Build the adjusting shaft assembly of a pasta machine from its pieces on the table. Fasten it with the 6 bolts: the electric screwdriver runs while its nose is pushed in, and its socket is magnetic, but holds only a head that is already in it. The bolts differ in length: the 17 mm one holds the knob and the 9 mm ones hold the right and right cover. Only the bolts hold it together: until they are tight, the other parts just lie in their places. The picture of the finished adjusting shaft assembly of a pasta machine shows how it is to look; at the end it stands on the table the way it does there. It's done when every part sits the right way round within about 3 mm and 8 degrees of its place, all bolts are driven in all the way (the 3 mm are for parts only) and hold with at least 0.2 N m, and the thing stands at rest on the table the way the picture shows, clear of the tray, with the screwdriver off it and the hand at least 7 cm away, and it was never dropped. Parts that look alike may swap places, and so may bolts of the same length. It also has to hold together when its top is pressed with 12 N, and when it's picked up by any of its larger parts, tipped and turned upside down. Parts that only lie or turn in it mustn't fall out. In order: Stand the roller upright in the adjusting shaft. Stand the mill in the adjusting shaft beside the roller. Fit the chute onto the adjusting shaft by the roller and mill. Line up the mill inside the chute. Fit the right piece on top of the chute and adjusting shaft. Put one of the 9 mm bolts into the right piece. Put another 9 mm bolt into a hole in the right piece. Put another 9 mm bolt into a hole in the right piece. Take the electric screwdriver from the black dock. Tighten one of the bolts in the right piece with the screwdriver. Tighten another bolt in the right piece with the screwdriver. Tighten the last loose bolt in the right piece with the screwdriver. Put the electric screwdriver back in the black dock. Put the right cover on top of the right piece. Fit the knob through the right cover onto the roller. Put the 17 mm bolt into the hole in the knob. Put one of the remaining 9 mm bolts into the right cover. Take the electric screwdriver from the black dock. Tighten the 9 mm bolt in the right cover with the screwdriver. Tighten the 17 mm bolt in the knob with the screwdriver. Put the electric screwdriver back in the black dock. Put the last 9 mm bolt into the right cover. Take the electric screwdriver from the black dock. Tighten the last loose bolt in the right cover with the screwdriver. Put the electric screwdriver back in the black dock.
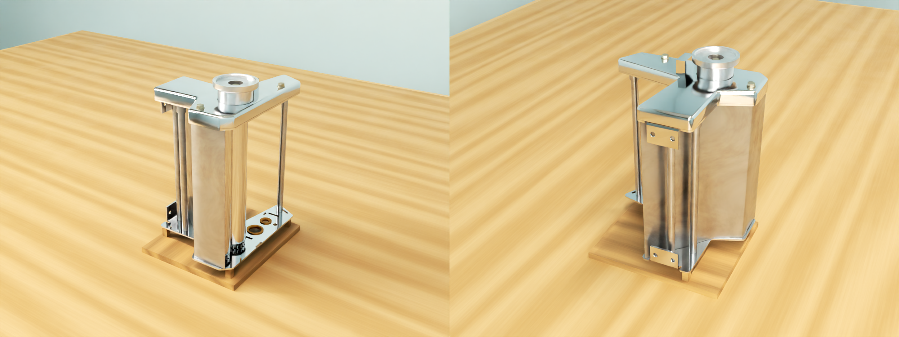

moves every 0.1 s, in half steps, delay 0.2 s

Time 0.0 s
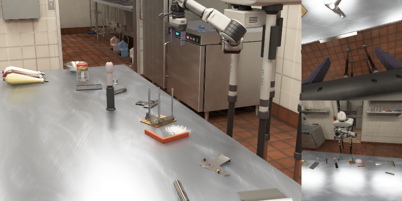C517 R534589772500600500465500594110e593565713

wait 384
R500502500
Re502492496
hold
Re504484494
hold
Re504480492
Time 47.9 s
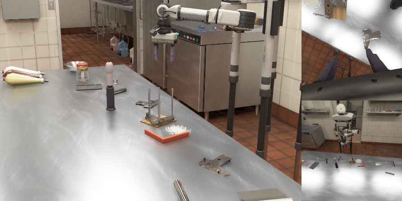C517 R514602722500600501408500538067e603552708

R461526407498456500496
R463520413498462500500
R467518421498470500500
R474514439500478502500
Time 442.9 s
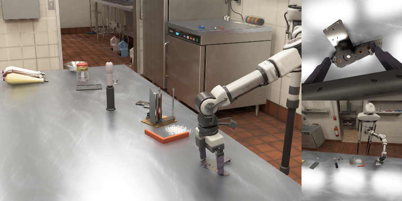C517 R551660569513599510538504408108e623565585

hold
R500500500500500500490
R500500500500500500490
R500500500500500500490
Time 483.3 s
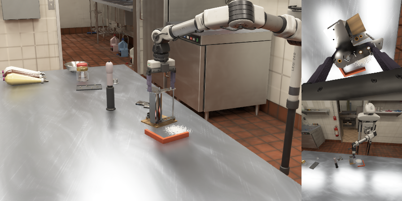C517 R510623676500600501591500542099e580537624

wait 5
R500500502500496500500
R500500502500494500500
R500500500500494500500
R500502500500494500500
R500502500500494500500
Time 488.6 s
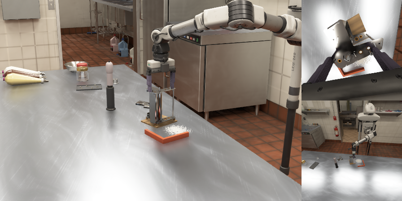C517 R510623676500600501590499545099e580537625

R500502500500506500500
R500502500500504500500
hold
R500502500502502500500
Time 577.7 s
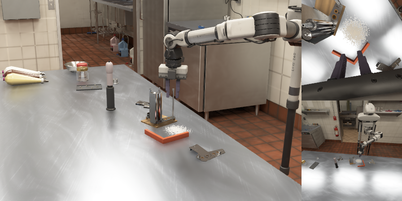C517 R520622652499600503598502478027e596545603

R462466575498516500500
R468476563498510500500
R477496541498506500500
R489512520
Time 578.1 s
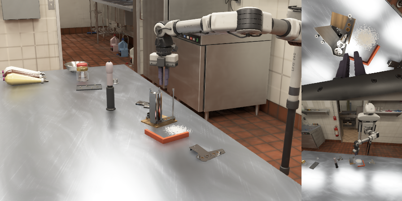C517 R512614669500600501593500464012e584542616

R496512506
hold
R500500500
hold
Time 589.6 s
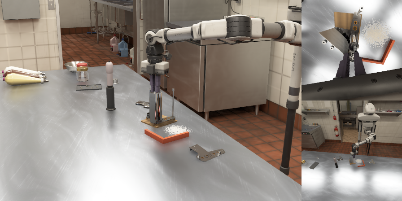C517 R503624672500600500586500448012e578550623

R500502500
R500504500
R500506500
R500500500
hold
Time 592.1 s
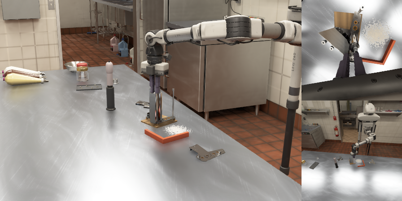C517 R503625672500600500586500448012e578550623

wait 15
R500502498
R502500496
R502498494
hold
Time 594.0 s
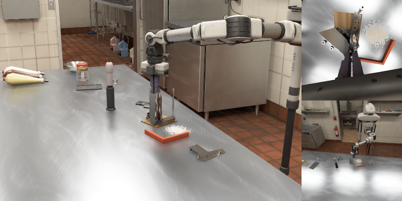C517 R503625672500600500586500448006e578550623

R500496498
R500494500500504500500
R500494500500518502500
R500494500500532502500
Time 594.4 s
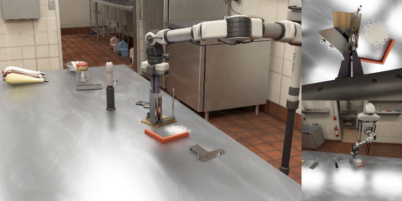C517 R503625671500600500586500448006e578550623

R502494500500538500500
R502494500500538500500
R502496500500538500500
R500500498500536500500
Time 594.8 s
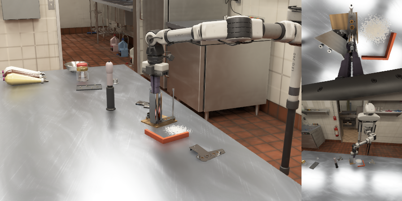C517 R504624671500600500574500432006e578550622

R500502500500536500500
R500500500500496500500
hold
hold
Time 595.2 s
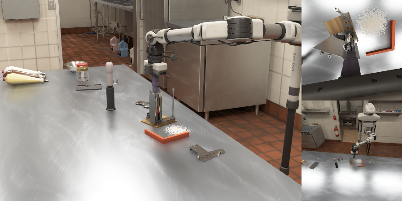C517 R504624671500600500552500415000e579551622

hold
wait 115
R500496500
R500488500500500500514
R502476500500498500509
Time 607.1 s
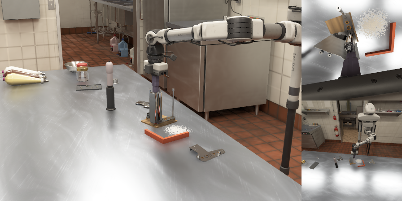C517 R504624671500600500559500420000e579551622

R506468502500496500512
R514470506500486500500
R520476507500476500500
R522482509500474500500
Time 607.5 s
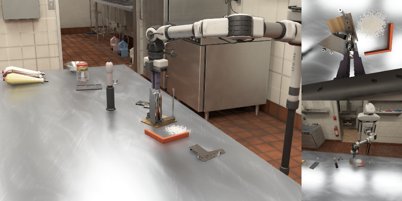C517 R504619671500600500561500420014e579548621

R522488509500476500500
R514494506500484500500
hold
R500500500
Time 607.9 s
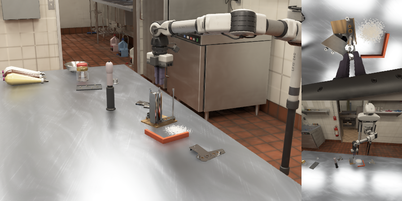C517 R509615673500600500574500433012e581544620

hold
hold
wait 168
R492504498
R482510495
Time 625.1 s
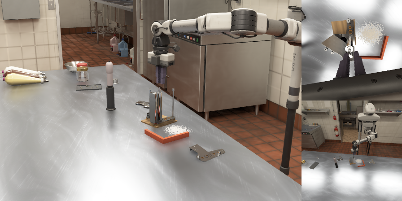C517 R509615673500600500576500434012e581544619

R476514493
R474514493
R480518495
R488524496
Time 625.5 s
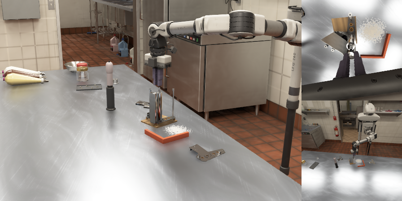C517 R506617672500600500576500434012e580546621

R494528498
R496526500
R498516500
R500506500
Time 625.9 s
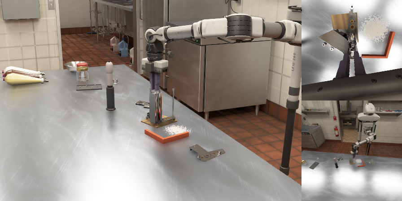C517 R503622671500600500575500434012e578549623

hold
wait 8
R500502500
hold
R500504498
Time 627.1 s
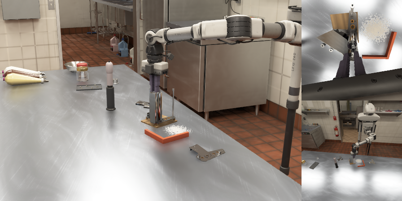C517 R503623671500600500576500434012e578550623

hold
R500504498500500498500
hold
R500504502
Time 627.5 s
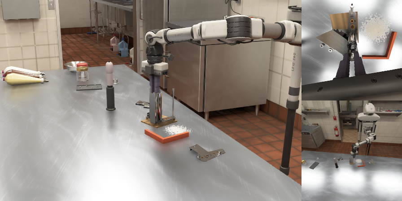C517 R503624671500600500576500434012e578550623

R500504502
R500504500
R500500500
hold
hold
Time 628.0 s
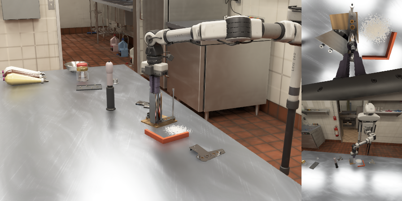C517 R503625671501600500576500434012e578551623

hold
hold
hold
hold
hold
hold
hold
hold
R500502500
R500504498
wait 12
R500504500500502500488
hold
hold
hold
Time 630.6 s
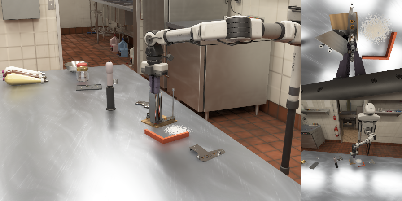C517 R503625671501600500575500434012e578551623

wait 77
R502504498
R502504498500494500500
R504504498500486500500
R504504498500478500500
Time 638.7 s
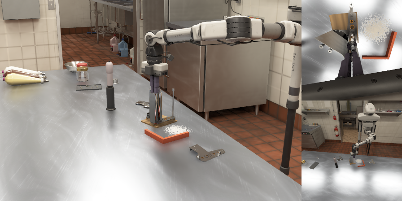C517 R503625671500600500575500434006e578551623

R502504498500472500500
R502504500500470500500
R500504500500470500500
R500504500500488500500
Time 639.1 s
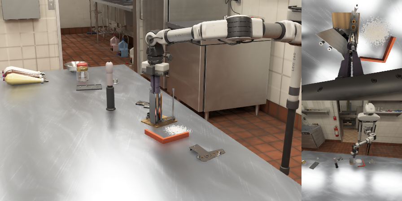C517 R504625671500600500584500445006e578550622

R500506500500514500500
R502504500500530500500
R502504500500536498500
R502504500500538498500
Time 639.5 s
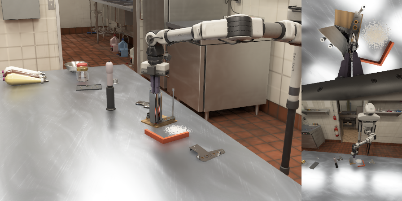C517 R504625671500600500587500451006e578550623

R502506500502538500500
R502504498502538500500
R502504498500538500500
R500504498498538500500
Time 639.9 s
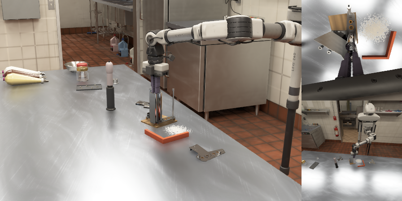C517 R504625671500600500571500430006e578550622

R500504498500538500500
R500504500500516500500
R500504500500486500500
R500504500500472498500
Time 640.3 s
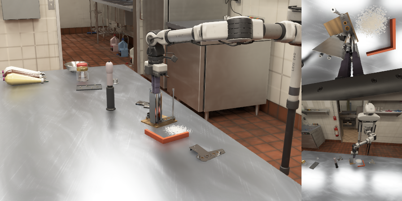C517 R504625671500600500549500413006e579551622

R500504500500468498500
R500504500500478500500
hold
R500504500
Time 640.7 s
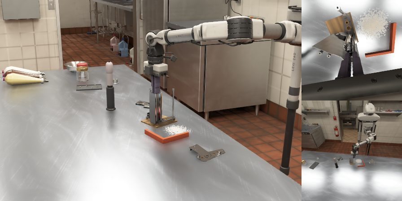C517 R504625671500600501562500422006e579551622

hold
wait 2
Re498492504
hold
hold
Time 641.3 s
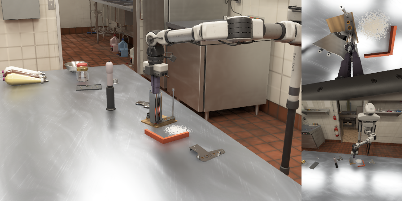C517 R504625671500600501565500424006e579551622

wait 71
R500502502
hold
R500500502500498500500
hold
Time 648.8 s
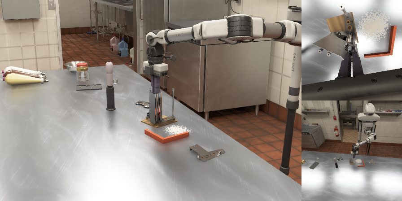C517 R504625671500600500565500424006e579549622

R500500500500500500500
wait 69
R500498500500500500515
R500498500500500500506
hold
hold
hold
hold
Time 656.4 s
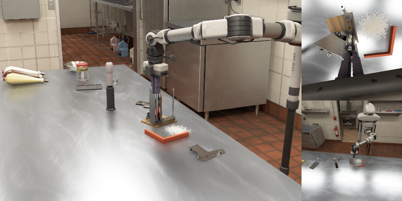C517 R504625671500600500565500424006e578549622

R500500500
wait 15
R500498500
R500496500
R500488500
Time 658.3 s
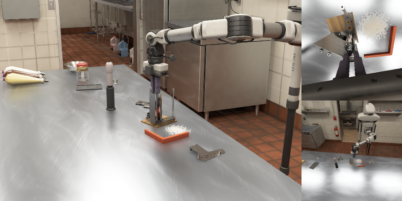C517 R504624671500600500565500424012e578549622

R500474500
R506466500500504500500
R516466499500512500500
R524474499500520500500
